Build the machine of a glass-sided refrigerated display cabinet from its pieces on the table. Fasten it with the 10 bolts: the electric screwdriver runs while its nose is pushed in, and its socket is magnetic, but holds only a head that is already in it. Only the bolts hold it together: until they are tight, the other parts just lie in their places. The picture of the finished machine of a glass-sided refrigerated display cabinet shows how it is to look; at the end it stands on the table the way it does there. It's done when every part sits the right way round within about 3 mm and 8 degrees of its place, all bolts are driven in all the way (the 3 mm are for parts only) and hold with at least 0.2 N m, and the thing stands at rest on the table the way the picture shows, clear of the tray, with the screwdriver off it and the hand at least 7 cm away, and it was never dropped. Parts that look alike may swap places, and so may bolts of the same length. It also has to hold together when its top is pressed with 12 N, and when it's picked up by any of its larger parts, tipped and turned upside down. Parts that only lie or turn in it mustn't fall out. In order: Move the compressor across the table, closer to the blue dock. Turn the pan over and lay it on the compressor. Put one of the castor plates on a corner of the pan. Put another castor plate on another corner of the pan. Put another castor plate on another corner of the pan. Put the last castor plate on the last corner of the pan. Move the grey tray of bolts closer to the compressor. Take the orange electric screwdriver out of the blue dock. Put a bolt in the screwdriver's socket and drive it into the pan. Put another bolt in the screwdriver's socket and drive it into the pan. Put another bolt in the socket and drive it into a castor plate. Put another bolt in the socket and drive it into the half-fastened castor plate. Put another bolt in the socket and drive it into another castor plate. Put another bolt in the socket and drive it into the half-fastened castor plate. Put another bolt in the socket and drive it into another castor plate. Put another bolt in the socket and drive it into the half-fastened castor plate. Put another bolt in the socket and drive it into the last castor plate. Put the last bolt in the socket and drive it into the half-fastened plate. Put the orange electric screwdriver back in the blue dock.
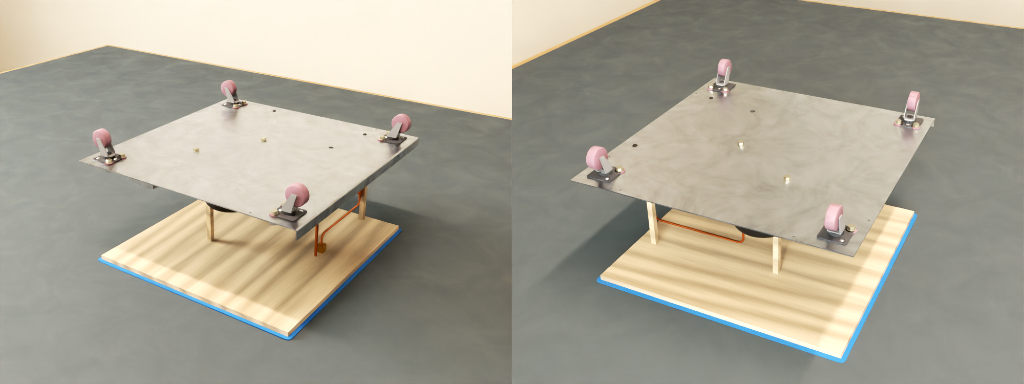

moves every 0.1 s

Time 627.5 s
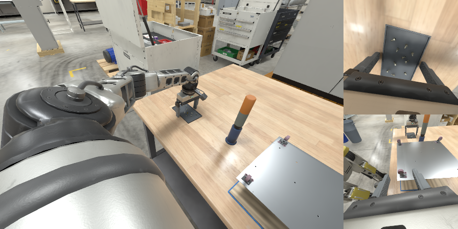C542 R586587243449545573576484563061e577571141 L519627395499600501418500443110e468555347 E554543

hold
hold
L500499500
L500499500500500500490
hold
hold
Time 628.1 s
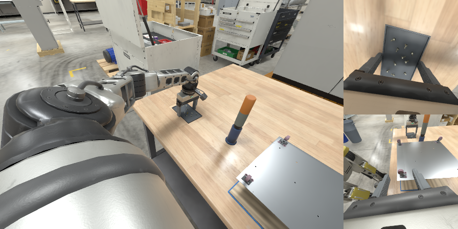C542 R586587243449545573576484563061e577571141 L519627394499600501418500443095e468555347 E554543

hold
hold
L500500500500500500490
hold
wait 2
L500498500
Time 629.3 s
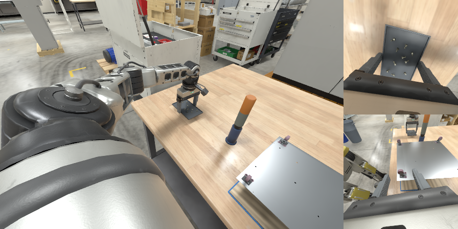C542 R586587243449545573576484563061e577571141 L519619394499600501418500443095e466553347 E554543

L500484500
L501491500
hold
hold
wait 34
L499496498
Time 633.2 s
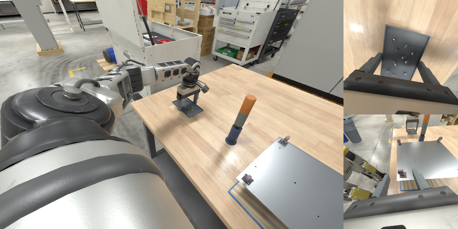C542 R586587243449545573576484563061e577571141 L519617394499600500418500443095e465552348 E554543

L498497493
L496498486
L493498478
L492498471499499500500
L491498467
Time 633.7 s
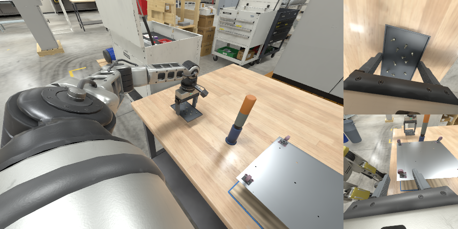C542 R586587243449545573576484563061e577571141 L517617387499600501418500443095e457551347 E554543

L491499465500499500500
L490499464500499500500
L489499464
L489499464499499500500
L489500464
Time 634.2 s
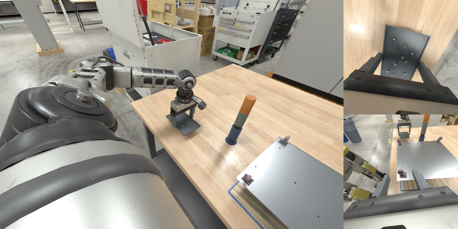C542 R586587243449545573576484563061e577571141 L511618366499600500419500441095e444547345 E554543

L490499465500499500500
L491499467500499500500
L492500473500499500500
L494502480
L497505487
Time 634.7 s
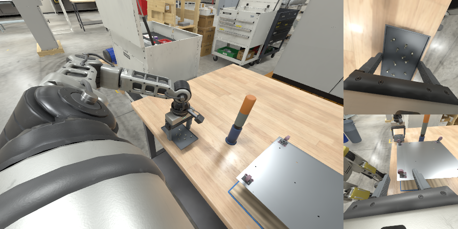C542 R586587243449545573576484563061e577571141 L507620350500600500420500440095e438544343 E554543

L499506493
L499507496
L499505499
L499502500
hold
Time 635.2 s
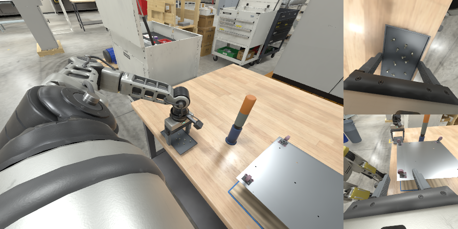C542 R586587243449545573576484563061e577571141 L506624348500600500420500440095e438545343 E554543

L500497499
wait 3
L500498500
L500500500
L500501500
L500501499
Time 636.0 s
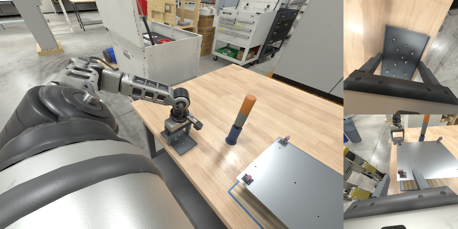C542 R586587243449545573576484563061e577571141 L506626348500600500420500440095e439546343 E554543

L500500499
L500500500
L500500501
L500497500
hold
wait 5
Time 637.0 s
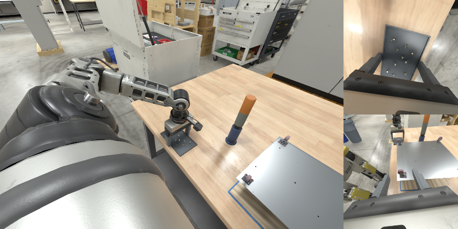C542 R586587243449545573576484563061e577571141 L506627348500600500420500440095e439546343 E554543

L500500500500500500514
hold
hold
L500500500
hold
L500496499
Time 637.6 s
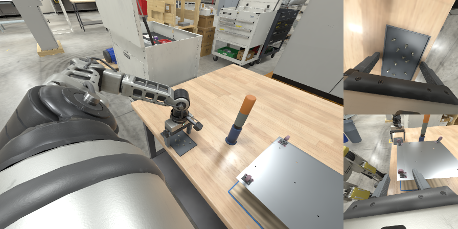C542 R586587243449545573576484563061e577571141 L506626348500600500420500440109e439546343 E554543

L499491499500500500496
L497483503
L495476506
L494473509
L493473510500500500494
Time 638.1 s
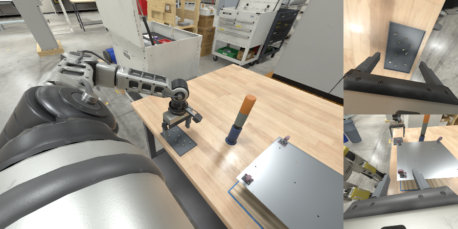C542 R586587243449545573576484563061e577571141 L504616351500600501420500440105e436541342 E554543

L494479508
L496485506
L497492503
hold
L500499500
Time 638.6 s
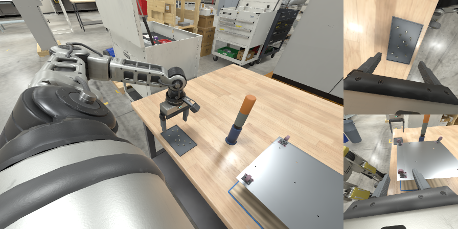C542 R586587243449545573576484563061e577571141 L502609353500600500420500440099e433537341 E554543

hold
hold
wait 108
R499499502500499499500
R498497504501498497500
R497494508502496494500
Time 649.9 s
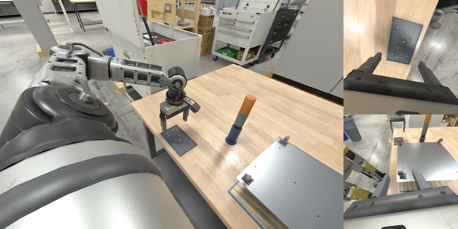C542 R585586244449546573574481564061e578571142 L502609353500600500420500440099e433538341 E554543

R497491511502494491500
R496488514502493489500
R495487516503492487500
R494487518503490486500
R494487519503490486500
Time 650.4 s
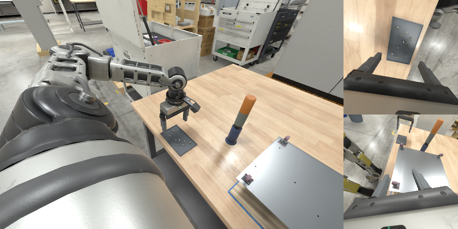C542 R582581252449553568559464572061e585573151 L502609353500600500420500440099e433538342 E554543

R494487519503490485500
R494488519504490485500
R494490520504490486500
R494492520503490486500
R495493519503491485500
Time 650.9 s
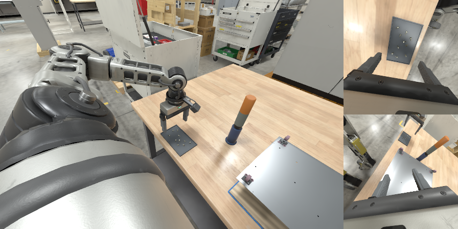C542 R579575263453563562531446578061e593573166 L502609353500600500420500440099e433538341 E554543

R495493519504490485500
R494494519504490486500
R495495520504490486504
R495496520503490485500
R495497520503490485500
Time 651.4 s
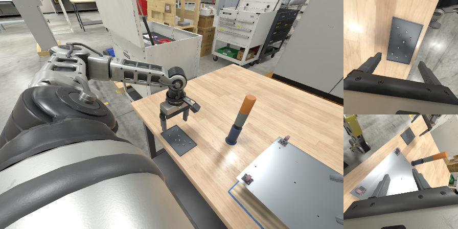C542 R576572275461572558496436577061e597571181 L502609353500600500420500440099e433538342 E554543

R495498520504490485500
R495499520504490486500
R495500520504491486500
R495501520504491485500
R495502520503490485500
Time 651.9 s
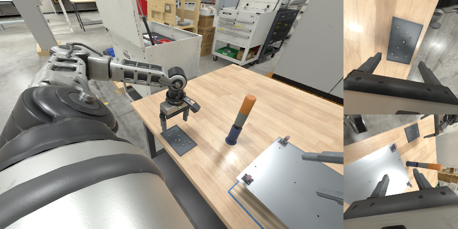C542 R573572285470577557467436569065e599568193 L502609353500600500420500440099e433538341 E554543

R495503520503490485500
R495504520504490486500
R495505520504490486500
R495506520504490485500
R495507520504490485500
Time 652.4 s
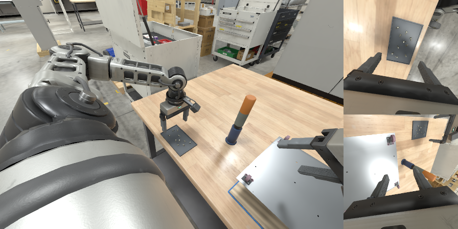C542 R570574297482580558435446554065e599566204 L502609353500600500420500440099e433538341 E554543

R495508520503491486500
R495509520503490486500
R495510521504490485500
R495511521504490485500
R495511520503490485500
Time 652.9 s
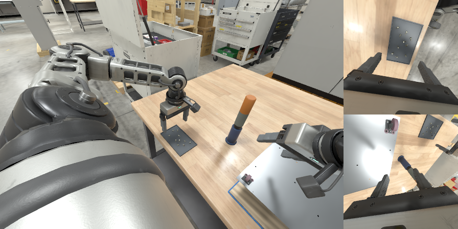C542 R567580308493579561414465536065e596564213 L502609353500600500420500440099e433538342 E554543

R495512520503490485500
R495514520504490486500
R495515520504490486500
R494516520504491486500
R495516520504491486500
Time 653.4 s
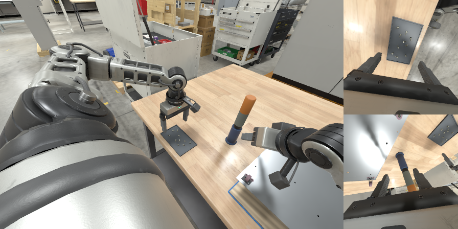C542 R564587319502576565403486519065e593564220 L502609353500600500420500440099e433538341 E554543

R496516521503492488500
R498514523502494492505
R500511521501497495500
R501507516
R500504508
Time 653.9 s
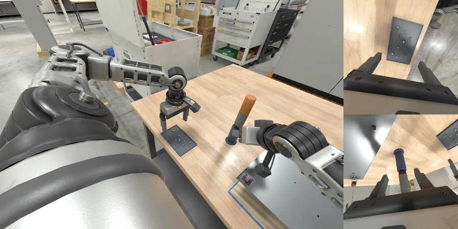C542 R563594330506573568400500510070e588564227 L502609353500600500420500440099e433538341 E554543

R500501503
hold
hold
hold
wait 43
R501501504
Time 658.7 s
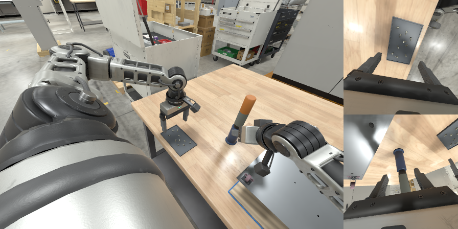C542 R563595331506573568400500510070e588565228 L502609353500600500420500440099e433538341 E554543

R502501510500500500494
R502502518
R502503523499499500500
R503503523
R503503521500500499494
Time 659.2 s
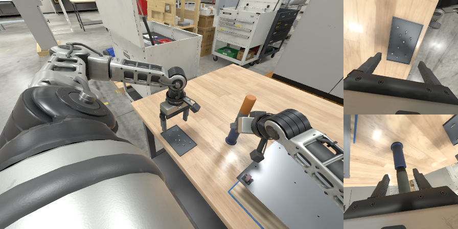C542 R565596340506574567400500509064e583562235 L502609353500600500420500440099e433538341 E554543

R502502517
R502501513
R502500511
R501500511
R500500507
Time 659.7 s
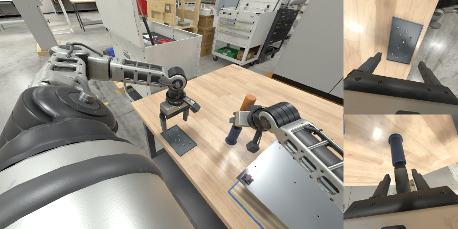C542 R565597348507574567400500509058e578560241 L502609353500600500420500440099e433538342 E554543

hold
hold
R500500500500500500486
hold
hold
hold
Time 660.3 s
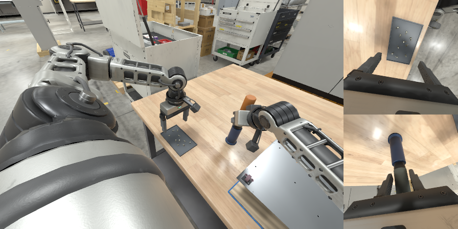C542 R565597348507574567400500509044e577560241 L502609353500600500420500440099e433538341 E554543

R500500500500500500492
hold
R500500500500500500464
hold
hold
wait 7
